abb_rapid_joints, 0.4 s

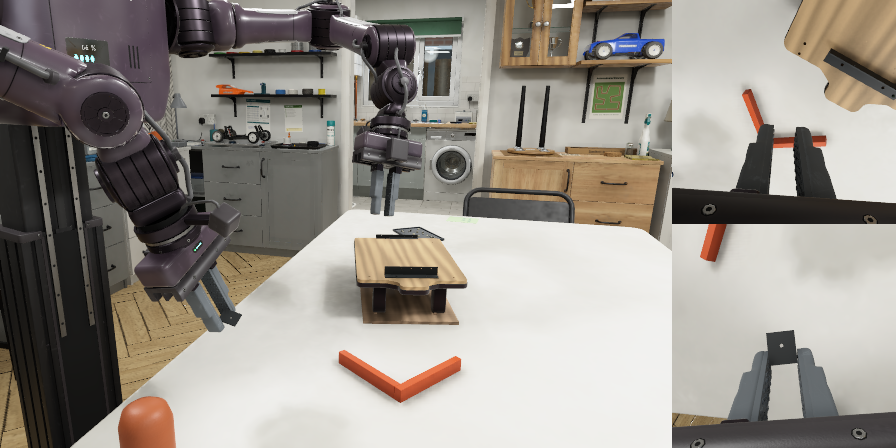R joints 87 46 -116 110 -41 -5 -42, 438 -87 132, 11 39 -91, 20 -91 -37, 20. L joints 99 59 -111 100 -60 13 95, 506 237 218, 8 -31 -95, 62 76 -20, 15. Torso joints 796. Base. Camera 859 -492 395, -51 83 -25, 85 52 1
T_ROB_R: MoveAbsJ [87.3,46.4,-115.8,109.9,-40.5,-4.6,-42.1], vmax, fine, tool0;
T_ROB_R: g_MoveTo 19.6;
T_ROB_L: MoveAbsJ [99.3,58.8,-111.3,99.6,-60.3,12.9,94.7], vmax, fine, tool0;
T_ROB_L: g_MoveTo 15.0;
Set_torso [796.3];
Set_base [0.0,0.0,0.0];

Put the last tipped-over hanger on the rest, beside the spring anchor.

T_ROB_R: MoveAbsJ [90.9,49.9,-117.9,113.2,-34.7,-1.3,-58.2], vmax, fine, tool0;
T_ROB_R: g_MoveTo 0.5;
T_ROB_L: MoveAbsJ [100.4,61.9,-110.9,103.5,-57.4,14.9,79.8], vmax, fine, tool0;
